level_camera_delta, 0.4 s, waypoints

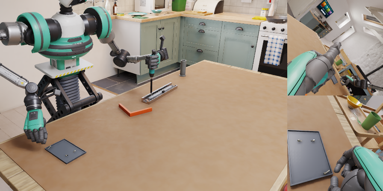R -398 629 937, 16 99 2, 16 0 -99, 1, tips 18 35 107, 18 59 108, 7 44 74, -10 40 66, -21 39 60. L -4 406 1398, -90 -4 -44, -44 1 90, 0, tips 65 -96 79, 21 -45 81, 5 -43 81, -11 -37 77, -29 -51 77. Base. Camera 658, 0 41 91, 100 -1 0

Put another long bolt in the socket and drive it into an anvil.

R500500500500500500499t500500500i500500500m500500500r500500500l500500500 L499506500500500499500t500500500i500499498m500500496r500499496l500500500
